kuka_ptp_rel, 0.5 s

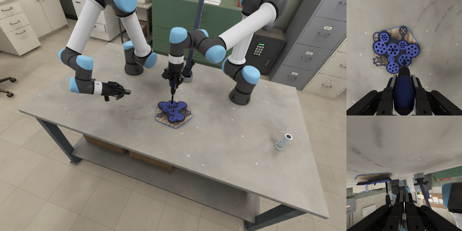R joints -19 22 113 71 62 23, 413 -280 99, -60 69 -40, -79 -59 17, 2. L joints 41 4 109 113 90 21, 342 -5 198, 0 0 -100, -34 -94 0, 30. Camera 1088 195 796, -65 -16 -75, -32 95 7

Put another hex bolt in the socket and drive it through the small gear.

R: PTP_REL {A1 9.62, A2 8.73, A3 -5.33, A4 -8.41, A5 -7.01, A6 -13.47}
R: GRIP(0.0)
L: GRIP(20.0)
